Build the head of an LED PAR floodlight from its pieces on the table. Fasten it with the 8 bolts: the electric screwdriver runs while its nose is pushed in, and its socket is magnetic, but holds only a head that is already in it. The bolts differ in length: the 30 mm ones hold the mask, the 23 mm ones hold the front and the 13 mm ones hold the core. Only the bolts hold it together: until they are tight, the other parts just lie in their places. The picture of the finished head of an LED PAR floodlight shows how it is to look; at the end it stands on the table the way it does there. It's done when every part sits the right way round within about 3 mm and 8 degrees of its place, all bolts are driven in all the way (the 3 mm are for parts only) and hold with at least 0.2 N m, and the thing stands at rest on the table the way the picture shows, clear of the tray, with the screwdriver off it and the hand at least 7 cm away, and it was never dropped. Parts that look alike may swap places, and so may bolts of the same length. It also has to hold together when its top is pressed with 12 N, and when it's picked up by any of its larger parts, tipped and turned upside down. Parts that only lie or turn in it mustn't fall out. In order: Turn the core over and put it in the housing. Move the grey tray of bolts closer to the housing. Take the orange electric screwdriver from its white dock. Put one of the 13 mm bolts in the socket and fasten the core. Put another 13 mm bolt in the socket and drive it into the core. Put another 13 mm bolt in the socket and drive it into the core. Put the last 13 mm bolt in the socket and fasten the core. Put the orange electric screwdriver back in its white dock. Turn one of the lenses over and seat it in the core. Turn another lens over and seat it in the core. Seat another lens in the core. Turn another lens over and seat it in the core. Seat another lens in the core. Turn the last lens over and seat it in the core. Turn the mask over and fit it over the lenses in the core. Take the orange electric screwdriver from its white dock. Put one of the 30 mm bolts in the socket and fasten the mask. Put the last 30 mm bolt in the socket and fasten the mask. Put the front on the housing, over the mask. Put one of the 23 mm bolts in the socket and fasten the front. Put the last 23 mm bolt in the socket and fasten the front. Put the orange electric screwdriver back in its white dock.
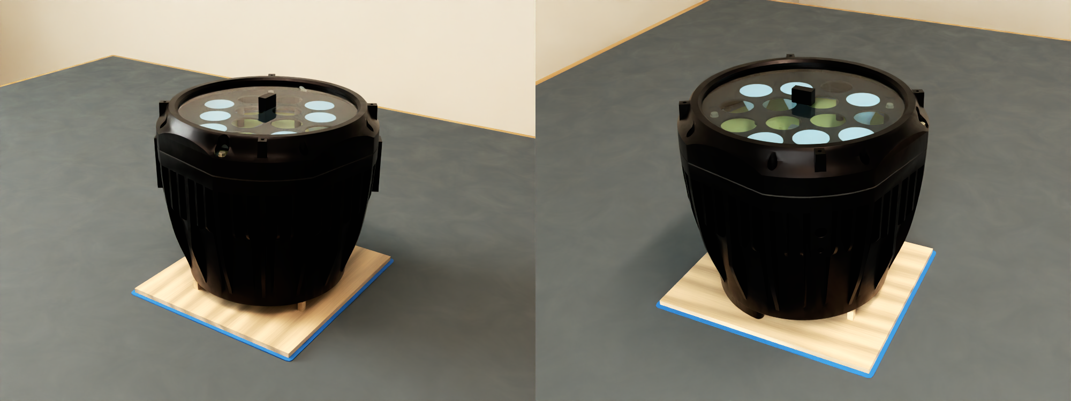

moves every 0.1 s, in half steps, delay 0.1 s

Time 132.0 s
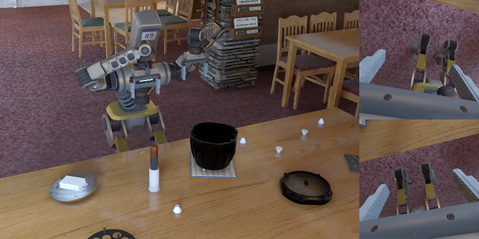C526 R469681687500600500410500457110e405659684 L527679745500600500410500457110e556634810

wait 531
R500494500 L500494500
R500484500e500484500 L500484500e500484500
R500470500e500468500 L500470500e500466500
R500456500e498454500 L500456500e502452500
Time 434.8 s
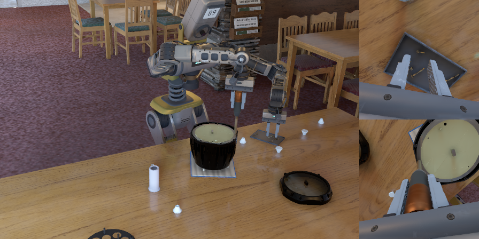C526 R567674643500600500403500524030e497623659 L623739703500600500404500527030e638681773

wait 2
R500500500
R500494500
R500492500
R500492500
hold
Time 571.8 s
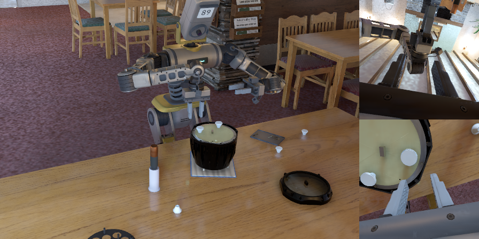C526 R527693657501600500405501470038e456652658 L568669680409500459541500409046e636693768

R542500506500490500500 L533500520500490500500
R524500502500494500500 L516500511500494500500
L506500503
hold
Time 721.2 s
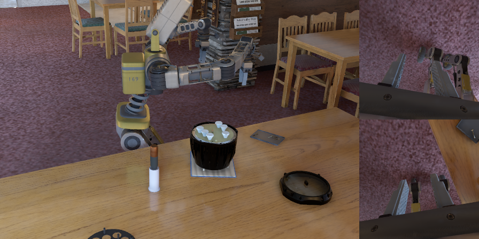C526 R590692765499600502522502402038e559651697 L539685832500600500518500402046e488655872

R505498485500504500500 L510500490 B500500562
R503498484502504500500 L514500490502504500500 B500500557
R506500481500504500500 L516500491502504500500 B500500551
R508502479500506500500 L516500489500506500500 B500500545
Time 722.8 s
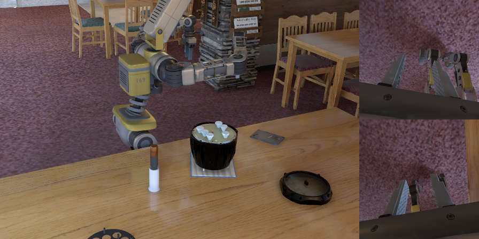C526 R584692787499600502539502408038e575651716 L522685843499600500535500406046e460653872

L500500500
hold
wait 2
B494500500
B481500499
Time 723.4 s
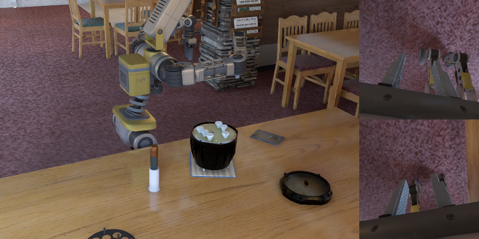C526 R584692787499600502539502408038e575651716 L522685843499600500535500406046e460653872

R498498498 L498498498 B467500498
R497496495 B455500498
L500498498 B446500498
R498500498 B440500498
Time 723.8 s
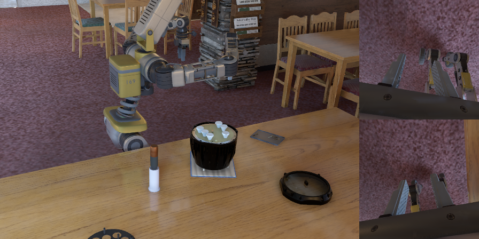C526 R571692779499600502538502408038e563651710 L509685836499600500535500406046e449653866

R498500498 B439500497
L500500498 B441500497
L502502500 B446500498
B455500498
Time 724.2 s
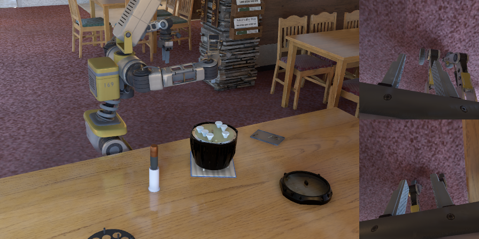C526 R545692766499600502538502407038e534652695 L483685823500600500534500406046e422653853

R500500502 L500500502 B467500498
B480500499
L502502502 B493500499
R502502500 L504502501 B500500494
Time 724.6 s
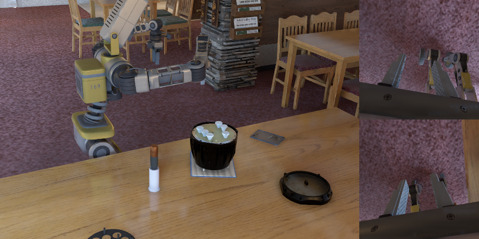C526 R536692761500600502537502407038e525652690 L474685819500600500533500406046e413653848

R506502491500504500500 L511502496500504500500 B501500484
R509500475500506500500 L521500488500506500500 B500500473
R511498465500508500500 L526498480500508500500 B500500463
R511500463500510500500 L528500481500508500500 B500500455
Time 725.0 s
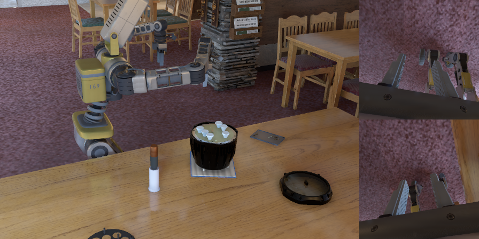C526 R540692748500600502526502404038e524652678 L486685812500600500522500403046e427653848

R509502465500508500500 L528500481500508500500 B499500447
R504500466500508502500 L524500480500508500500 B499500439
R502500466500508502500 L521500477500508500500 B500500432
R502500470500506500500 L518500481500506500500 B500500428
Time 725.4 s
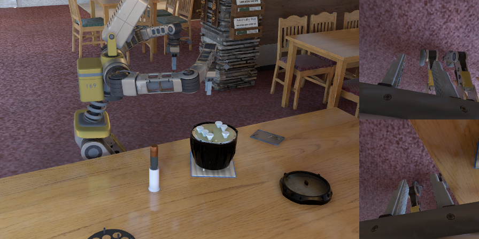C526 R544692722500600502506502400038e517652660 L503685797499600500502500400046e448652844

R500500476500504500500 L515500485500506500500 B500500424
R497498483500504500500 L509500485 B500500421
R498500487500504500500 L506500489500502500500 B500500420
R500500492 L503500493500502500500 B500500420
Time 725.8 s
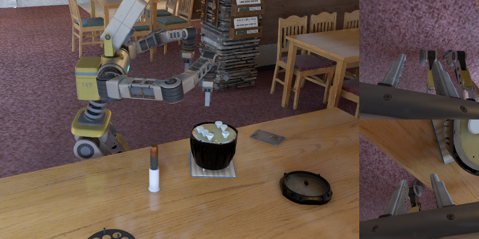C526 R540692689501600502479502402038e500653634 L521685771499600500475500403046e480652830

R499500496 B500500421
R500500500 B500500424
R503500507 L499500506 B500500428
R506500511500498500500 L498500512500498498500 B500500433
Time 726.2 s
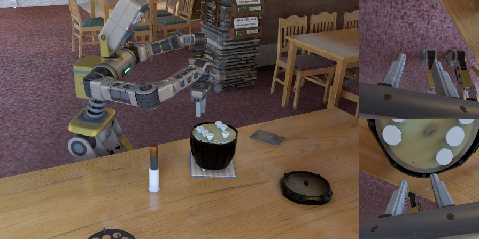C526 R528692658501600502454502411038e471653614 L531685742499600501450500413046e510652807

R507500516500496500500 L497500518500496498500 B500500440
R510500520500494500500 L496500520500494500500 B500500448
R516500523500494500500 L496500524500494500500 B500500456
R518500526500492500500 L497500528500492500500 B500500464
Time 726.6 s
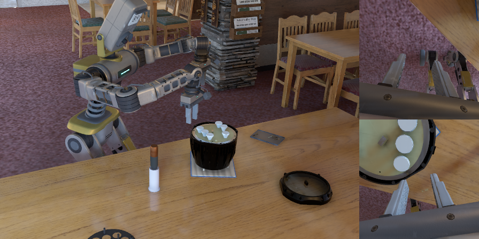C526 R519692645501600502443503418038e457653610 L533685728500600501440501420046e521652795

R519498528500492500500 L498500532500492500500 B500500474
R521498530500492500500e522490524 L498500534500492500500 B500500484
R522500533498492500500 L497500536500492500500e482500533
R521500530498492500500 L498500534500492500500 B507500500
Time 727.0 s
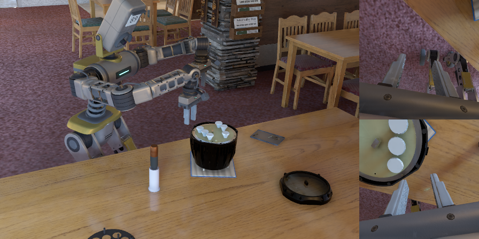C526 R519692645501600502443503418038e455652612 L533685728500600501440501420046e523653795

R516500523500492500500 L497498526500494500500 B515500501
R514502511 L500502512500496502500 B517500500
L501502504
hold
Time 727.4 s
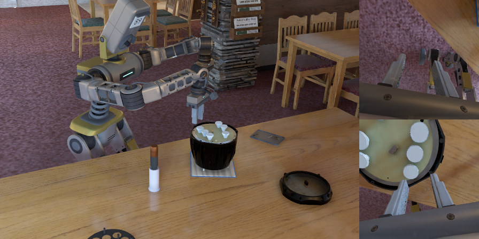C526 R528693646501600502447502415038e464652614 L538686730499600501443500418046e525653797

R495496503
hold
hold
hold
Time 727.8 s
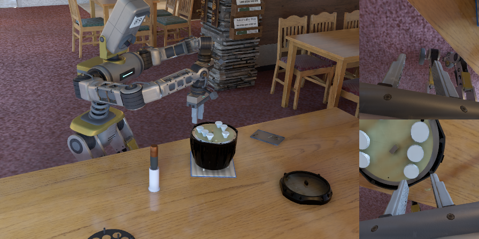C526 R527692647501600502447502415038e463652614 L537685731500600500443500418046e524653797

R500500500
L500500500
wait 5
R499500496
R497498485500502500500
R491498470498504498500
R488498453496506497500
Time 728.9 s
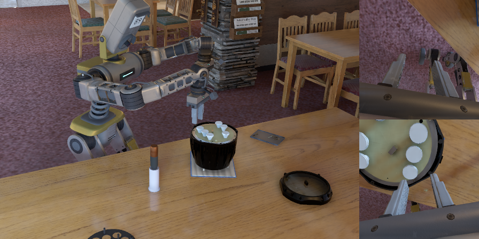C526 R527692645501600502447502416038e463652613 L537685731500600500443500418046e524653797

R484498432496510497500
R478500412494512497500
R470502401494512497500
R466504400495512495500e443500455
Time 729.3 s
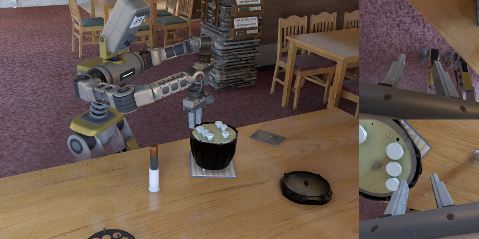C526 R523692631504600499441501419038e456653606 L537685731500600500443500418046e524653797

R466508400493514495495
R464512400493514497500
R462516401494512497500
R460514401495512495500
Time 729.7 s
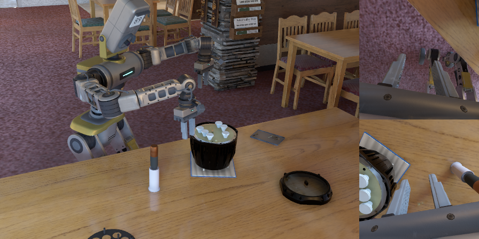C526 R514694607507600493432499426033e440655595 L537685731499600500443500418046e524653798

R460516401493512495495
R457518402493512497500e445506479
R455522406494512497500
R452522408494514497500
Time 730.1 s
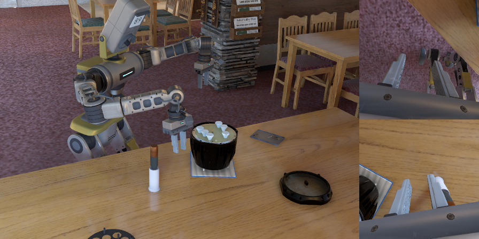C526 R505698585509599488426499433028e427657590 L537685731500600500443500418046e524654797

R448524407494512497495
R446524406495512495500
R444524410495512495500e447506492
R443524414494512497500
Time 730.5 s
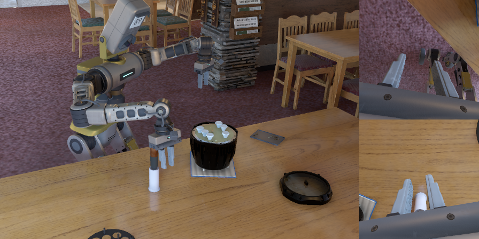C526 R494703565511598483420499440023e416659588 L537685731500600500443500418046e524654797

R443524416493512497500
R441528416493512497500
R437530415494512497500
R436530419495510495500e464506499
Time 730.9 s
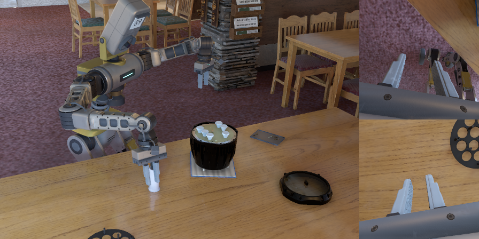C526 R483708549512597478416498446023e409661587 L537685731500600500443500418046e524654797

R434532420495510495500
R433536422494512497500
R434540427494512497500
R434540431494510497500
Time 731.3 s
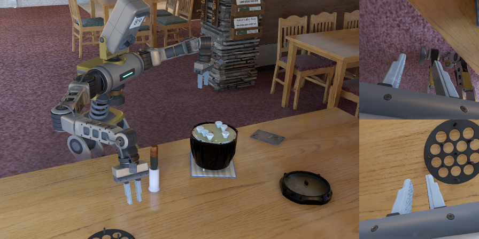C526 R468715532513596474411499454023e402663587 L537685731500600500443500418046e524654797

R434540439494510497500
R444542449494508497500
R458540462496506497500
R471536472498504498500
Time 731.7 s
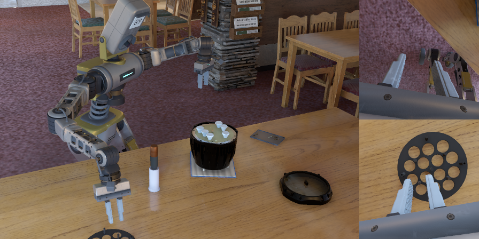C526 R454725517513594470408500460023e399667588 L537685731500600500443500418046e524654797

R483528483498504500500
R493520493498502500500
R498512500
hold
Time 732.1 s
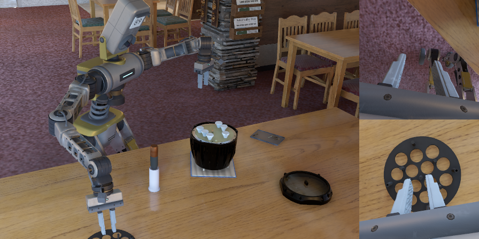C526 R450731514513594468407500462023e399669588 L537685731500600500443500418046e524654797

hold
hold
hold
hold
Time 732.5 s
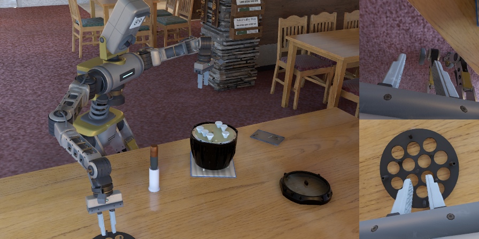C526 R450731514513594468407500462023e399669588 L537685731500600500443500418046e524654797

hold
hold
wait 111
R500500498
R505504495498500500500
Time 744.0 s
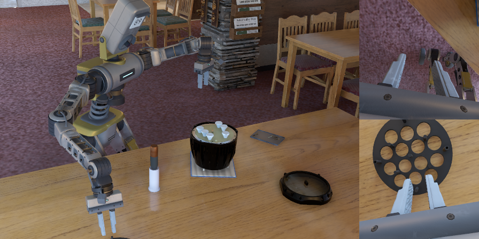C526 R450731514513594468407500462023e399669588 L537685731500600500443500418046e524654797

R510510490496502499500
R516516481494502497500
R521518475491504496500
R521522473489504496500e535508500
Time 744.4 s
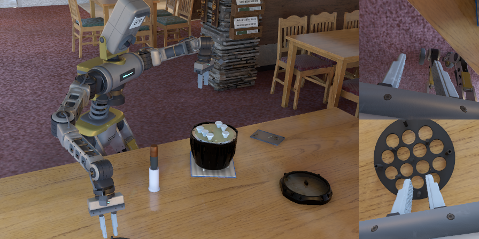C526 R452733512514593466407500463023e402670588 L537685731500600500443500418046e524654797

R519522473490504498500
R516524479494502499500
R513524484496500499500
R509522485
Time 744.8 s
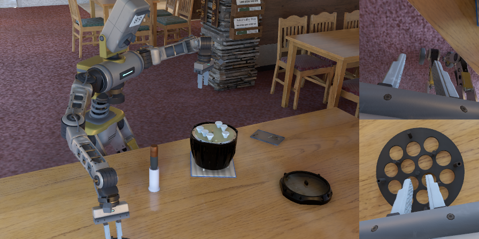C526 R456738506515590460406500466023e411672588 L537685731499600500443500418046e524653798

R506520489
R503516493
R501510494
hold
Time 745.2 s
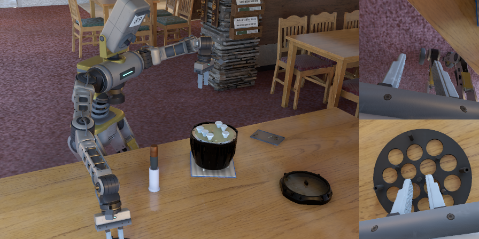C526 R458742504515590459406500465023e420676590 L537685731500600500443500418046e524653798

hold
R498500500
hold
R500500500500500500476
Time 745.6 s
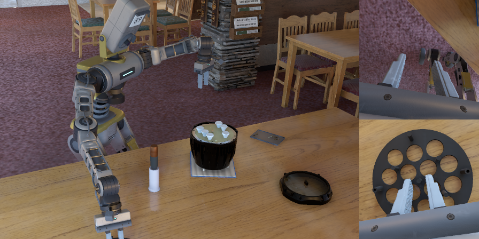C526 R458743504515590459406500465023e420676590 L537685731500600500443500418046e524653798

hold
hold
hold
hold
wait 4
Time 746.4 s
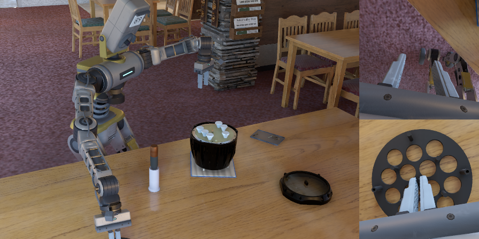C526 R458743504515590459406500465005e420676590 L537685731500600500443500418046e524653798

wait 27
R500496500 L499498494496500501500
R500490500 L500494488491502502500
R500480500 L498488477481504505500
R500470500 L496482465472506507507
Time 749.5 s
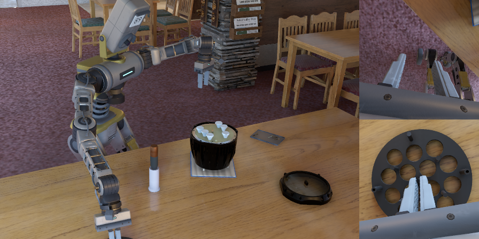C526 R458741504515590459406500465005e419675590 L537684728498600493442493419046e524653798

R507458505500500498500 L499476453461510511500
R512448510501498496500 L499470441451512513512
R522444522501494492500 L498464433444512514500
R533442533502492488500 L497460428442514516506
